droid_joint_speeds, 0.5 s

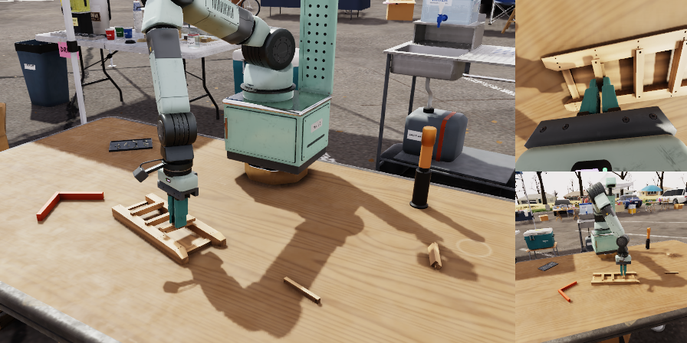R joints 18 58 28 108 -64 28 -107, 465 -6 50, 6 -2 -100, -27 -96 0, 11. Camera 1232 675 616, -78 -47 -40, -52 86 0

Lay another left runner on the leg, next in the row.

[0.03, 0.04, 0.03, -0.03, 0.04, 0.03, -0.06, 0.92]
